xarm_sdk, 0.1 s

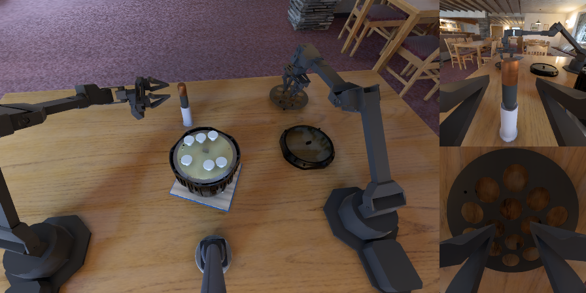R 633 -409 48, 0 0 -100, 97 23 0, 43. L 524 123 184, 12 -99 -8, -99 -12 -2, 58. Head -6 54. Camera -87 -8 659, 59 -6 -81, -10 -99 0
right.set_servo_cartesian([633.4, -408.7, 47.8, 179.9, 0.1, 103.5])
right.set_gripper_position(553)
left.set_servo_cartesian([523.8, 123.2, 184.0, -165.7, -85.4, -97.6])
left.set_gripper_position(747)
head.move(-5.9, 53.9)

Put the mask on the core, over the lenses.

right.set_servo_cartesian([633.4, -408.7, 47.8, 179.9, 0.1, 103.6])
left.set_servo_cartesian([529.0, 115.4, 179.5, -177.2, -86.1, -85.1])
